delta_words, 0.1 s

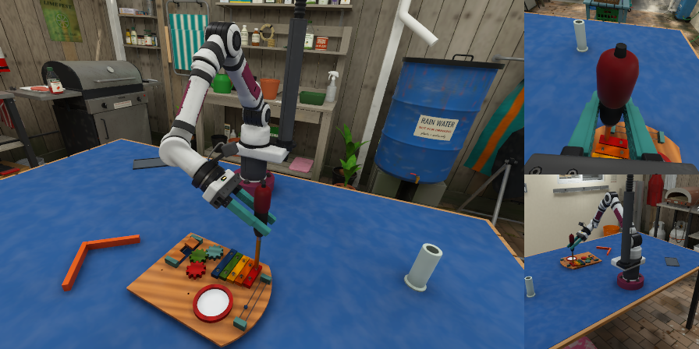R 32 318 397, 81 52 -28, -32 0 -95, 29. Camera 485, 3 46 89, 100 -7 0

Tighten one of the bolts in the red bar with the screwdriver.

R near 1 close 10
